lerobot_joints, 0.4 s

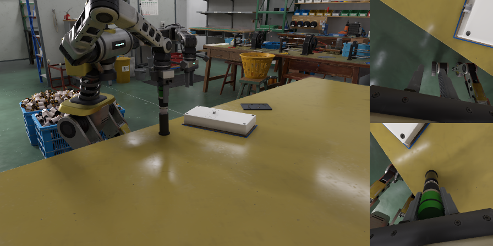R joints 128 29 -129 121 -68 60 29, 354 -114 153, 0 0 -100, 71 -70 0, 37. L joints 97 60 -99 123 -88 86 51, 365 225 134, -1 0 -100, -20 -98 0, 32. Torso joints 351. Base. Camera 768 -1191 490, -27 89 -36, 96 29 0
{"right_j1.pos": 128.2, "right_j2.pos": 29.3, "right_j3.pos": -129.0, "right_j4.pos": 121.1, "right_j5.pos": -67.7, "right_j6.pos": 59.8, "right_j7.pos": 29.0, "right_grip.pos": 33, "left_j1.pos": 97.4, "left_j2.pos": 60.0, "left_j3.pos": -98.9, "left_j4.pos": 122.8, "left_j5.pos": -88.0, "left_j6.pos": 85.9, "left_j7.pos": 51.1, "left_grip.pos": 29, "t1.pos": 350.9, "forward.pos": 0.0, "left.pos": 0.0, "turn_left.pos": 0.0}

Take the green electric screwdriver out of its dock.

{"right_j1.pos": 129.0, "right_j2.pos": 29.7, "right_j3.pos": -128.2, "right_j4.pos": 121.0, "right_j5.pos": -66.5, "right_j6.pos": 61.0, "right_j7.pos": 28.4, "right_grip.pos": 24, "left_j1.pos": 97.4, "left_j2.pos": 60.0, "left_j3.pos": -98.9, "left_j4.pos": 122.9, "left_j5.pos": -88.0, "left_j6.pos": 85.9, "left_j7.pos": 51.1, "left_grip.pos": 29, "t1.pos": 350.9, "forward.pos": 0.0, "left.pos": 0.0, "turn_left.pos": 0.0}
